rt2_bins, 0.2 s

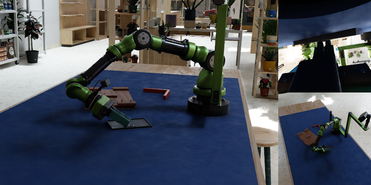R 276 302 21, -87 -3 -49, 4 -100 0, 6. Camera -34 1545 434, 20 -95 -23, -98 -21 2

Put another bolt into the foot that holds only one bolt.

0 128 128 131 128 128 128 255
